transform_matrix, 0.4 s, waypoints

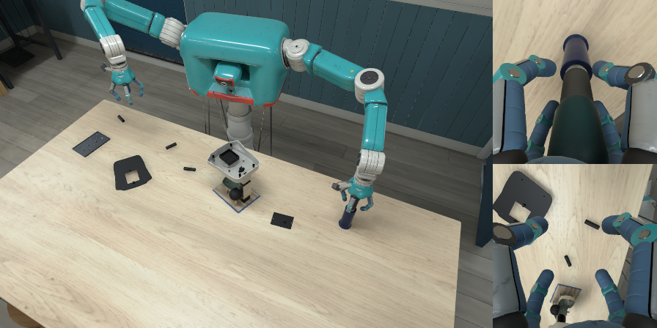R 332 -348 301, 0 0 -100, -58 81 0, 71, tips 0 -42 123, 42 0 123, 0 42 123, -43 0 123. L 484 582 140, 0 -1 -100, -34 -94 1, 51, tips 0 31 123, 33 0 123, 0 -33 123, -33 0 123. Base. Camera 1230 432 1079, -64 -21 -74, -30 96 -1
right matrix: -0.812 -0.584 -0.005 0.332 -0.584 0.812 0.001 -0.348 0.003 0.004 -1.000 0.301; gripper: 0.071; thumb: 0.000 -0.042 0.123; index: 0.042 0.000 0.123; middle: 0.000 0.042 0.123; ring: -0.043 0.000 0.123
left matrix: 0.940 -0.341 0.005 0.484 -0.341 -0.940 -0.009 0.582 0.008 0.007 -1.000 0.140; gripper: 0.051; thumb: 0.000 0.031 0.123; index: 0.033 0.000 0.123; middle: 0.000 -0.033 0.123; ring: -0.033 0.000 0.123
base: 0.000 0.000 0.000

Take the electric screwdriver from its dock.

right thumb: 0.000 -0.043 0.123; index: 0.043 0.000 0.123
left matrix: 0.940 -0.341 0.005 0.484 -0.341 -0.940 -0.010 0.582 0.008 0.008 -1.000 0.139; gripper: 0.035; thumb: 0.000 0.023 0.123; index: 0.025 0.000 0.123; middle: 0.000 -0.023 0.123; ring: -0.024 0.000 0.123
